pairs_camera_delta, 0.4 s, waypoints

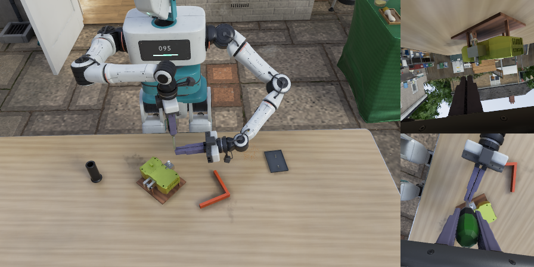R -106 -23 1243, 2 67 75, 24 72 -65, 32. L -91 71 1350, -99 13 10, 3 75 -66, 2. Base. Camera 1173, -3 -67 -75

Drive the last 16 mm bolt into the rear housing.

R: position x=+1 y=-1 z=+1 rotation rx=+0.5 ry=+10.6 rz=+11.2 grip=-32 | L: position x=+0 y=-1 z=-1 rotation rx=+0.0 ry=-0.3 rz=+0.2 grip=+1 | base forward=+0 left=+0 turn_left=+0.0
